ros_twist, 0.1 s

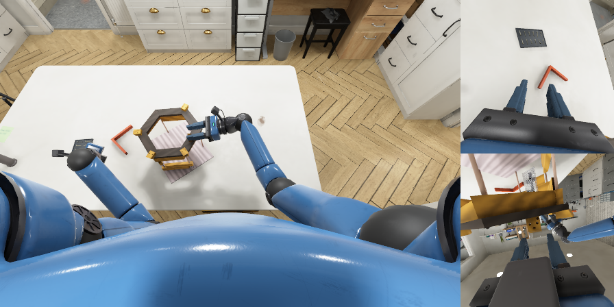R 507 167 244, -10 98 -18, -100 -10 0, 40. L 427 562 198, 45 45 -77, 88 -34 32, 40. Base. Head 0 64. Camera 92 0 901, 44 0 -90, 0 -100 0

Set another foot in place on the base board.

right_twist: {linear: {x: -0.006, y: 0.012, z: 0.059}, angular: {x: -0.57, y: -0.09, z: -0.01}}
right_gripper: {position: 0.040}
left_twist: {linear: {x: 0.000, y: 0.000, z: 0.000}, angular: {x: 0.00, y: 0.00, z: 0.00}}
left_gripper: {position: 0.040}
cmd_vel: {linear: {x: 0.000, y: 0.000}, angular: {z: 0.00}}
head: {pan: 0.00, tilt: 0.00}
